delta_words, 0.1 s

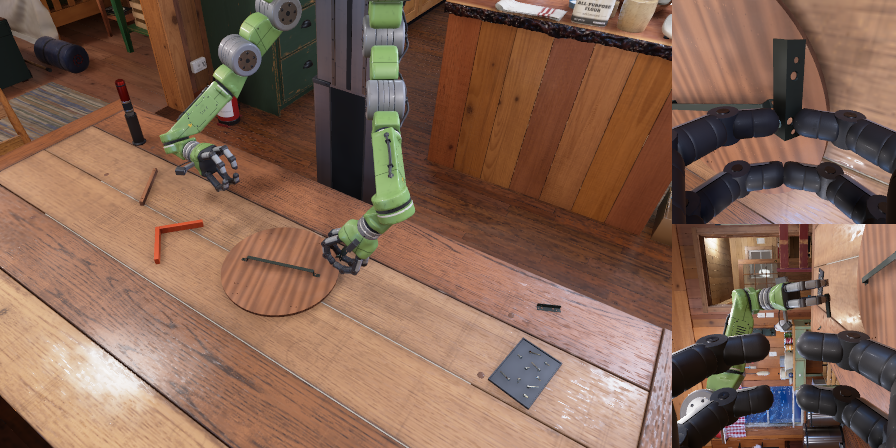R -279 769 1030, 75 1 -66, -1 100 0, 14, tips 18 -15 130, 18 15 131, -18 15 130, -18 -15 130. L -4 874 818, -49 86 16, 73 50 -47, 7, tips 18 12 131, 18 -11 130, -18 -6 130, -18 6 130. Base. Camera 1710, 0 68 74, 100 0 0

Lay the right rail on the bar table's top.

R right 15 down 6 near 10 ccw 1 close 1t500500500i500500500m500500500r500500500 L left 36 up 8 away 9 tipaway 3 cw 1 tipleft 4 close 7t500498499i500505497m500503498r500496498 B500500500
